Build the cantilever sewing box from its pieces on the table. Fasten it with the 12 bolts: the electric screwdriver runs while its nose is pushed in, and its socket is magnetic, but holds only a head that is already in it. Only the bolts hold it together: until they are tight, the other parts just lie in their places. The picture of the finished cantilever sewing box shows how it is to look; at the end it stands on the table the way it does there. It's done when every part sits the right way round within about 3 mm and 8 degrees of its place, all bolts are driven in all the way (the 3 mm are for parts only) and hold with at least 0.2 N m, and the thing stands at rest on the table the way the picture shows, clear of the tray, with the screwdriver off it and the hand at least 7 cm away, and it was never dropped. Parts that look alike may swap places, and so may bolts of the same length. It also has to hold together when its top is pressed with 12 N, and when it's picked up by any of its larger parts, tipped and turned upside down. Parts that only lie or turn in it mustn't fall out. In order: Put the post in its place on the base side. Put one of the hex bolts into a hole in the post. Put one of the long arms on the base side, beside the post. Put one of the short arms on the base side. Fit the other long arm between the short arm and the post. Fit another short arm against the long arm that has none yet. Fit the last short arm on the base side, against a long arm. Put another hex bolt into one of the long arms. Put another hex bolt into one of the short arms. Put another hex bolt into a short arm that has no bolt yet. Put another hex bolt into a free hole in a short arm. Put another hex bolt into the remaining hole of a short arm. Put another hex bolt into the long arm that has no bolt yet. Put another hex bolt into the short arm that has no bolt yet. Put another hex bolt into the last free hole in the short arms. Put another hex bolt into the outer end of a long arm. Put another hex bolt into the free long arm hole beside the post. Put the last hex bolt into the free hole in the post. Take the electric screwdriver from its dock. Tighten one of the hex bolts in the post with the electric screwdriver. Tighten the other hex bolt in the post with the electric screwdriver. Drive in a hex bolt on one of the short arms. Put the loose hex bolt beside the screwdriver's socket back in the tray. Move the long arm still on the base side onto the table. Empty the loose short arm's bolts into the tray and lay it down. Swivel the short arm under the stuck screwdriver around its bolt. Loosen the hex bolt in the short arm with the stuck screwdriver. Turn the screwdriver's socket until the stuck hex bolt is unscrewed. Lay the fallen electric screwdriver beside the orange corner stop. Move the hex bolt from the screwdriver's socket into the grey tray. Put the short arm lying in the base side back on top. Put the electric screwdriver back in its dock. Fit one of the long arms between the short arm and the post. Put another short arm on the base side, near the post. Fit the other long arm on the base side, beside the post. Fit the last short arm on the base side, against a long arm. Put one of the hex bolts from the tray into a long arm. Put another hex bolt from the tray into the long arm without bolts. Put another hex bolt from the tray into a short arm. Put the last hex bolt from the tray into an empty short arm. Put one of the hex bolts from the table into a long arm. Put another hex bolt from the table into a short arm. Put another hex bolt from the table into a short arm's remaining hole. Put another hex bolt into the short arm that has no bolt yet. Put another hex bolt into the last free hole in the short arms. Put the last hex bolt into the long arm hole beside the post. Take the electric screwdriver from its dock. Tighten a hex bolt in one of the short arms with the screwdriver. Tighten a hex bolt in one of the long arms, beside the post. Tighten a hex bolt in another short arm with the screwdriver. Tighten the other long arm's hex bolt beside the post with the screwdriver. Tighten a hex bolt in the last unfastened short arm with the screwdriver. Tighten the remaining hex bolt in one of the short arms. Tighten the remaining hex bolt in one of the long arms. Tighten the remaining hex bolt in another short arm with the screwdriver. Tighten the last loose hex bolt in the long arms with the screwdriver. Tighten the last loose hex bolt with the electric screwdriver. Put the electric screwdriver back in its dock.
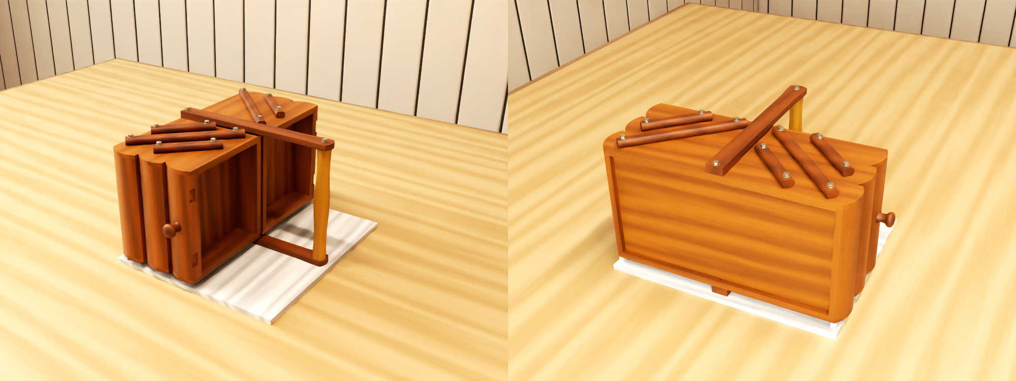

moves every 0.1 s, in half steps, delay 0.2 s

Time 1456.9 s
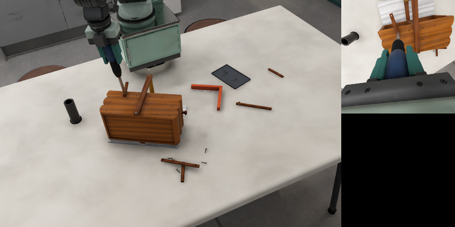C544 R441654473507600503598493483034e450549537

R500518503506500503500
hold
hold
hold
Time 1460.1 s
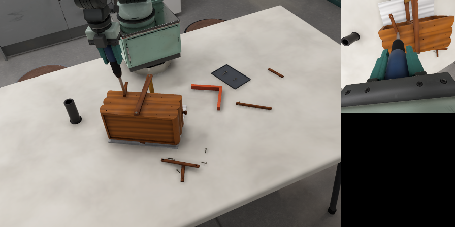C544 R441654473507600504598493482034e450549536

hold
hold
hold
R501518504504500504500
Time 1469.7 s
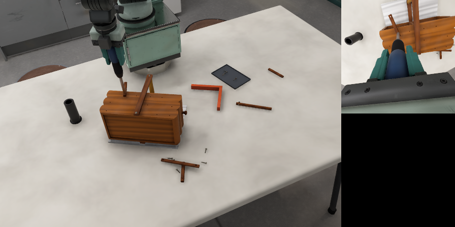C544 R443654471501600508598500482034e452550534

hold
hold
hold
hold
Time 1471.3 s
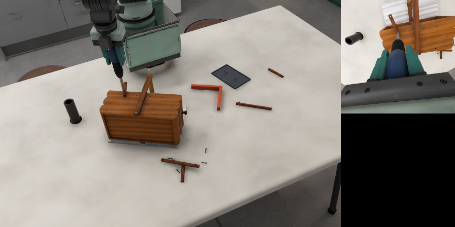C544 R443654471500600508598501482034e452550534

hold
hold
R500518503498500504500
hold
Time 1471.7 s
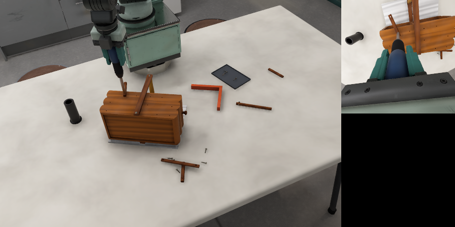C544 R443654471500600508598501482034e452550534

hold
hold
hold
hold
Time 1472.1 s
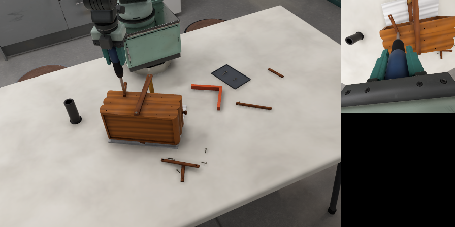C544 R444654471500600508598502482034e452550534

R500518503500498506500
R500518503
hold
hold
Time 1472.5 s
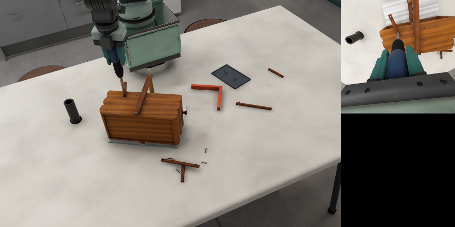C544 R444654471499600508599502483034e453550534

R500518503
hold
R500518503498500504500
hold
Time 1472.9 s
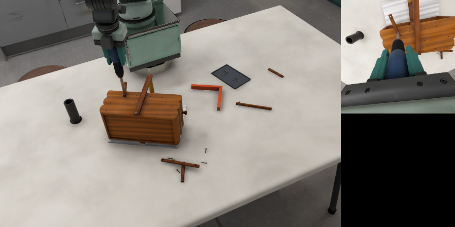C544 R444654471499600508599503483034e453550534

hold
hold
hold
R500518503498500504500
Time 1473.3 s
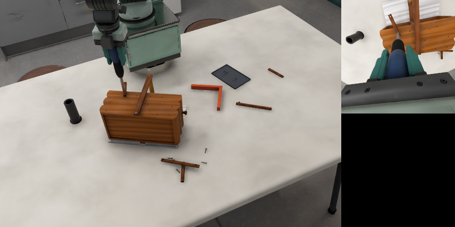C544 R444654471498600508598503483034e453550534

hold
hold
R500518503498500504500
hold
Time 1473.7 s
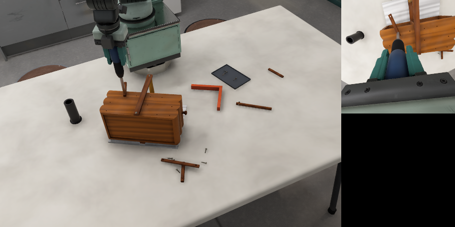C544 R444654471498600507598504483034e453550535

hold
hold
R500518503
R500518503498500504500
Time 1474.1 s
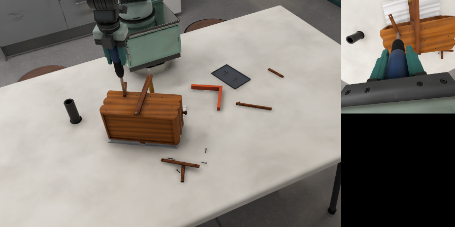C544 R444654472497600507598504483034e453550535

hold
R500518503
hold
R500518503498500504500
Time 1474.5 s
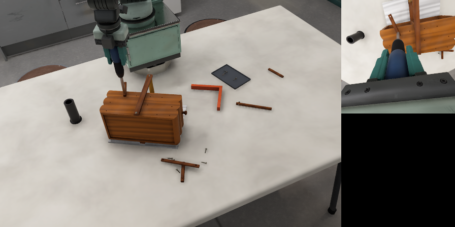C544 R444654472497600507598504483034e453550535

hold
hold
R500518503
R500518503497500503500
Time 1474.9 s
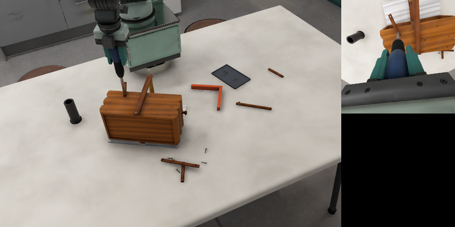C544 R445654472497600507598505482034e453550535

hold
R500518503
R500518503498500504500
hold
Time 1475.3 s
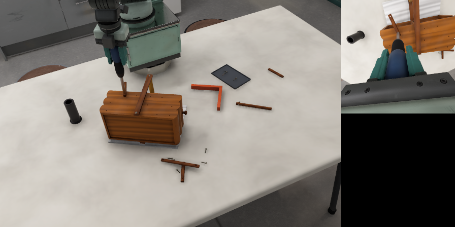C544 R445654472496600507598505482034e453550535

R500518503
R500518503497500503500
hold
hold
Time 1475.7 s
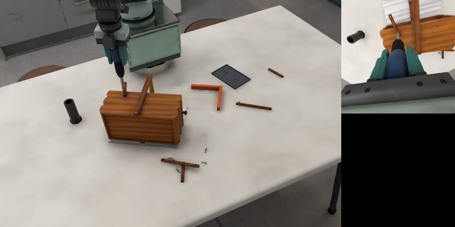C544 R445654472496600506598505482034e454550536

hold
R500518503497498503500
hold
R500518503497500503500
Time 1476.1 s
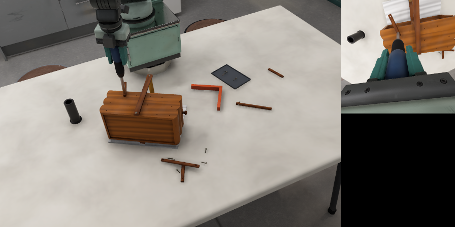C544 R445654472496600506598505483034e454550536

hold
hold
R501518501497500503500
hold
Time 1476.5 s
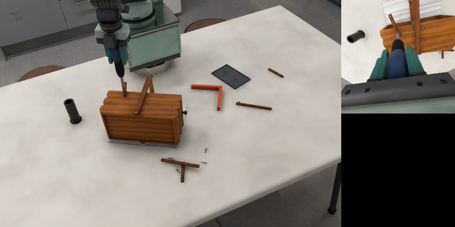C544 R445654472495600506598506483034e454550536

hold
R500518503
R500518503497500503500
hold
